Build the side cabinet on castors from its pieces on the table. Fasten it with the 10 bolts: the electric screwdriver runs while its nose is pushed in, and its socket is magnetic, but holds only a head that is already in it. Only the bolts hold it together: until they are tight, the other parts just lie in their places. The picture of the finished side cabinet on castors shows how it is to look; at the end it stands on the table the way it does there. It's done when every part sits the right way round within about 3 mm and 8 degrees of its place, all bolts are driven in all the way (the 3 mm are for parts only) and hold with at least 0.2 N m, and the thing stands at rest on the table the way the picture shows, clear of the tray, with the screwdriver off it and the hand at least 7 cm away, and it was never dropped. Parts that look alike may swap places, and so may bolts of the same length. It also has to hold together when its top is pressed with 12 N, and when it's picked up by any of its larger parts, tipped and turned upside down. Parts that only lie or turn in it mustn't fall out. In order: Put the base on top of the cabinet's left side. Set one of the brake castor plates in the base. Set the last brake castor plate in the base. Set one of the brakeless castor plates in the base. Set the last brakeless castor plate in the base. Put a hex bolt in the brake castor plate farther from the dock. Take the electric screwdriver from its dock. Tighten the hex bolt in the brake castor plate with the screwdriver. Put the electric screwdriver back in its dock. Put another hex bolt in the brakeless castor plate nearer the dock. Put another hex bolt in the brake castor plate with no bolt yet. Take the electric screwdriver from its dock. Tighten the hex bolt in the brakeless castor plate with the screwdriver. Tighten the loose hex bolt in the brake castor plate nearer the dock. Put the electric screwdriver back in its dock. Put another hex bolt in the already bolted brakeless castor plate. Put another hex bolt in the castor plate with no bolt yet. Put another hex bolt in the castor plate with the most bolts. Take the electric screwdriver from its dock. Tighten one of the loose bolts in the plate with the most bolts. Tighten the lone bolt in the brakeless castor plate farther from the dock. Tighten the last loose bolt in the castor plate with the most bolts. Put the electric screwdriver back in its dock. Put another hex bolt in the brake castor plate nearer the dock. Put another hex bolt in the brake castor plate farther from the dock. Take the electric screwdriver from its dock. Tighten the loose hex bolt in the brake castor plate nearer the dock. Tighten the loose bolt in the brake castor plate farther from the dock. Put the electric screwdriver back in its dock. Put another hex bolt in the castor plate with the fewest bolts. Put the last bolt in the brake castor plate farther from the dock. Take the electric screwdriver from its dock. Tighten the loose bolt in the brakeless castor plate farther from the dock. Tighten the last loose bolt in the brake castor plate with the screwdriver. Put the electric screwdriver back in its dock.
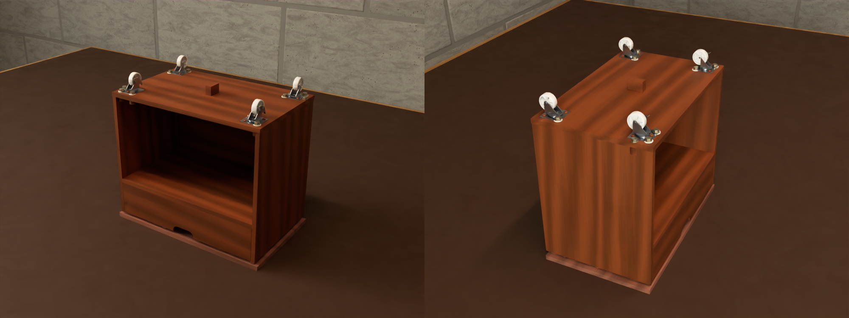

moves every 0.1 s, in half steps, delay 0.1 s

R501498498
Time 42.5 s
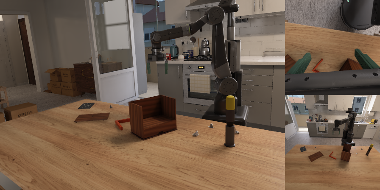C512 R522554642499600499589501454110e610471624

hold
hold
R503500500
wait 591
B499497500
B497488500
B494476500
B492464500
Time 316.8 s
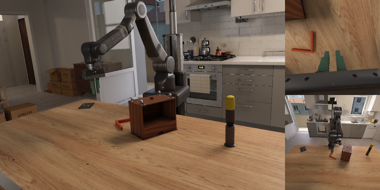C512 R433563565501600501414501449015e493456615

R496470525505496504500
R491472544512488507500
R485480559520482510500
R483490568524480511500
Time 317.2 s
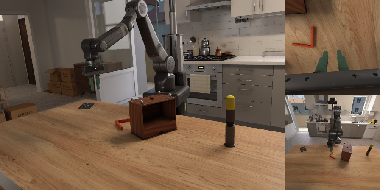C512 R432558571498600505417501445022e495454618

R483496571527478511500
R485500572529476508500
R486502570528476506500
R484502569528476504500
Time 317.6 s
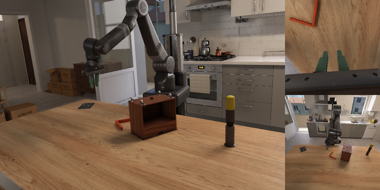C512 R428557586488596524427508432022e496453620

R484502569529478502500
R483504568529478502500
R483506568527476501500
R485508565527476498500
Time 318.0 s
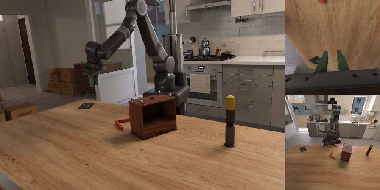C512 R424559601481589541439522423022e494453622

R487508563528478496500
R487508563529478495500
R487508563528478494500
R485508562527478491500
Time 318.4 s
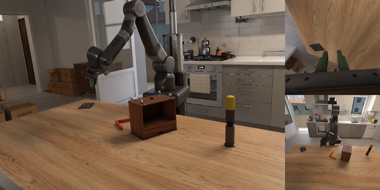C512 R420561615474580554454540420022e491454622

R486508560527478491500
R487510559526478490500
R487508559527478488500
R486510557527480488500
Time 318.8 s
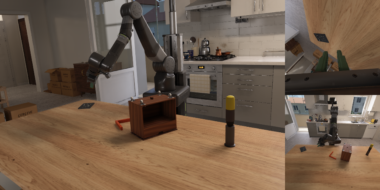C512 R417563629470570565472559424022e486456623

R486512557525480487500
R487510556525480484500
R489510557525480484500
R490512555525480484500
